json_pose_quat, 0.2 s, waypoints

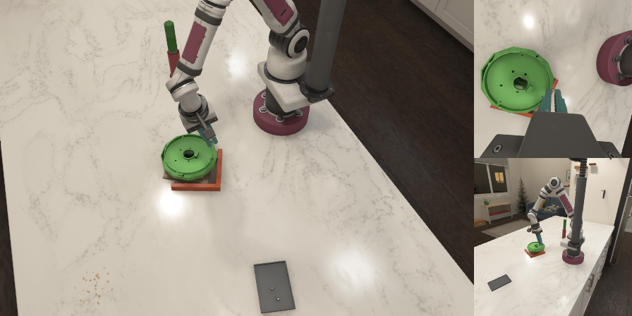R 255 81 88, -25 -8 -96, -97 5 25, 6. Camera 464 763 943, -23 -56 -80, -92 39 -1
{"arm": {"position": [0.255, 0.081, 0.088], "rotation": [0.119, 0.688, -0.714, -0.059], "gripper": 0.006}}

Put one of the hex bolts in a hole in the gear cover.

{"arm": {"position": [0.287, 0.044, 0.089], "rotation": [0.114, 0.682, -0.722, 0.026], "gripper": 0.005}}
